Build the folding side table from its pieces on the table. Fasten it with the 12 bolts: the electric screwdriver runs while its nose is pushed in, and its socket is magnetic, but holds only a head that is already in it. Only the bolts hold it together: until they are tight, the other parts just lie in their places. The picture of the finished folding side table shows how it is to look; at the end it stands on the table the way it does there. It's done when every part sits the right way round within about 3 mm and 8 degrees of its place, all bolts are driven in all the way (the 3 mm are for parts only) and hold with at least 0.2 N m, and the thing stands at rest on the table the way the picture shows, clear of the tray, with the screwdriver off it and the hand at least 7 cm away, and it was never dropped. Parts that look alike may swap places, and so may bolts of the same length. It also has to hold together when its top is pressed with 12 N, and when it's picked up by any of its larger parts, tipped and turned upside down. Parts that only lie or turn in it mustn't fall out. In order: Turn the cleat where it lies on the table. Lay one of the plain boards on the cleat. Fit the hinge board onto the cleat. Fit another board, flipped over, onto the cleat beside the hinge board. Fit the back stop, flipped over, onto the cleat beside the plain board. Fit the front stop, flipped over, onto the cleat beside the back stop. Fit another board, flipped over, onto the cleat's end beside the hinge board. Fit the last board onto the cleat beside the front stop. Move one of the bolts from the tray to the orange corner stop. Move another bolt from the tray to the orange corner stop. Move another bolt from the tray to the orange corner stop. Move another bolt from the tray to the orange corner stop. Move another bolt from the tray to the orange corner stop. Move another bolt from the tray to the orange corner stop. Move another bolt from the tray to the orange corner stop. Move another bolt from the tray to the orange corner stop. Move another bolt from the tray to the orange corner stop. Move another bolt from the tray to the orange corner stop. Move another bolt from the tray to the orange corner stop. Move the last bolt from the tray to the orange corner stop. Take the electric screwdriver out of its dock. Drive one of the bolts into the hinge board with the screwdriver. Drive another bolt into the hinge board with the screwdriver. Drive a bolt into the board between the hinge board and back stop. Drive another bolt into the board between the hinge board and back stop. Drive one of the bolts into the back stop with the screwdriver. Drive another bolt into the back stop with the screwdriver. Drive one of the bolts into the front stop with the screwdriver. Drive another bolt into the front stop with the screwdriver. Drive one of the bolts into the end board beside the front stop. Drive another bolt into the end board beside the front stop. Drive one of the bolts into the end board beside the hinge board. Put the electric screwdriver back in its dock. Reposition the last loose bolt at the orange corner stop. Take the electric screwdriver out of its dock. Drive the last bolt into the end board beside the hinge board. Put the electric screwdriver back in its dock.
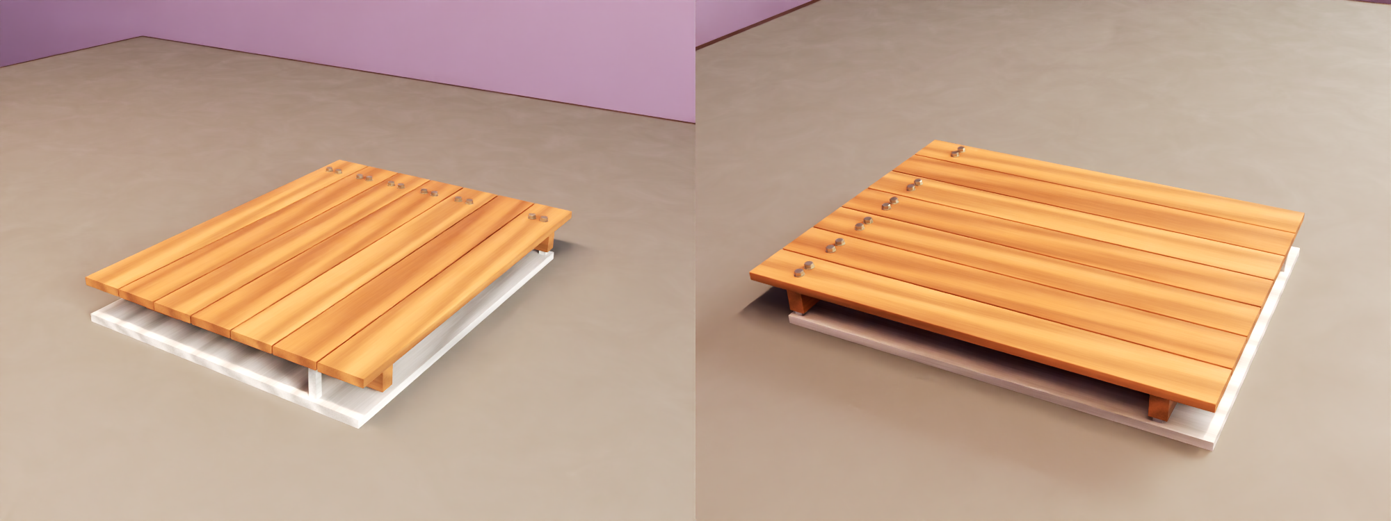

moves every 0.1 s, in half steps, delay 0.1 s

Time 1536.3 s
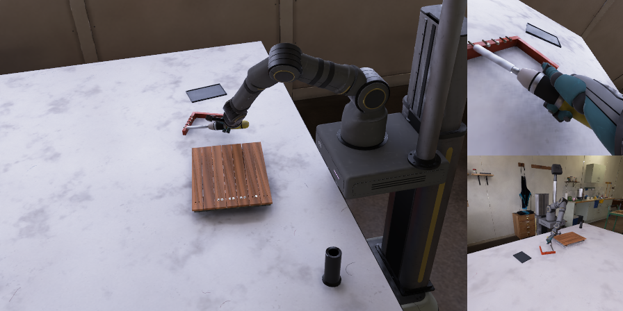C538 R473768629472596505515500599000t557580565i518526563m504523552e523666563

hold
hold
hold
hold
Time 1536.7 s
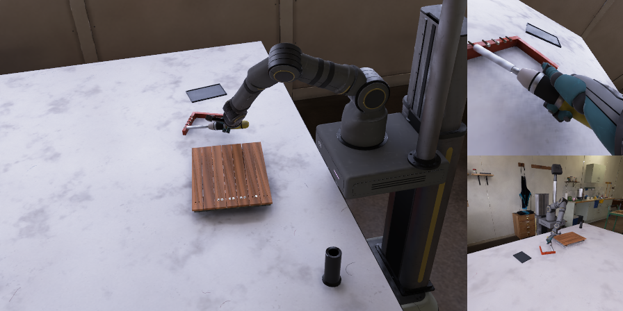C538 R473768629472596505515500599000t557580565i518526563m504524552e523666563

hold
hold
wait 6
R500496502
R500494502
